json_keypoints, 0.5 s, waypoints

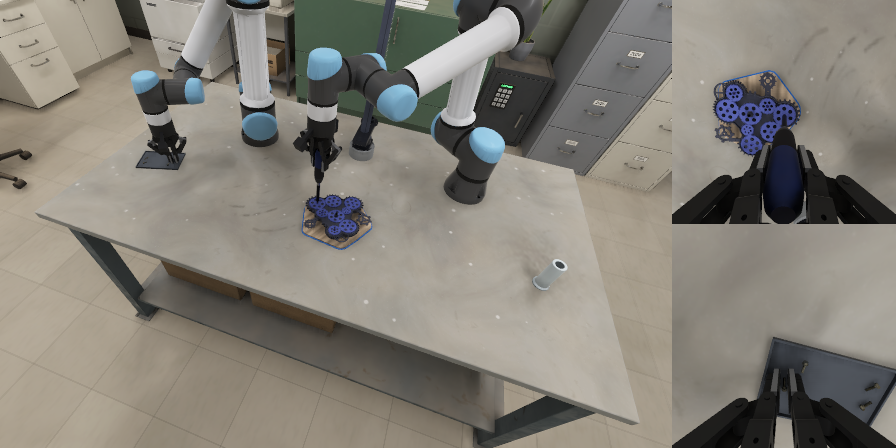R 342 -624 29, 0 0 -100, 57 -82 0, 8. L 371 -49 210, 0 0 -100, -34 -94 0, 30. Camera 1088 195 796, -65 -16 -75, -32 95 7
{"right": {"points": [341.8, -623.5, 148.9, 333.9, -612.4, 28.9, 349.9, -635.4, 28.9]}, "left": {"points": [370.8, -49.0, 329.6, 362.1, -72.6, 209.7, 379.1, -25.9, 209.6]}}

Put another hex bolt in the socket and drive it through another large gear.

{"right": {"points": [341.8, -623.5, 148.9, 333.6, -612.0, 28.9, 350.1, -635.8, 29.0]}, "left": {"points": [371.9, -49.3, 321.1, 364.8, -68.2, 201.2, 378.5, -30.7, 201.1]}}
